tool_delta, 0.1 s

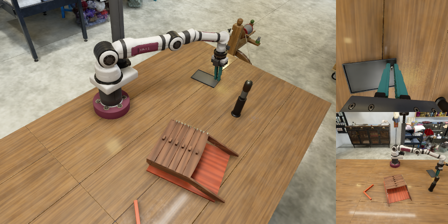R 349 809 1068, 13 99 -3, 73 -12 -67, 10. Camera 829, 6 72 69, 100 -8 0

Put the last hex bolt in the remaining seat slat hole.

R501500503500500500500
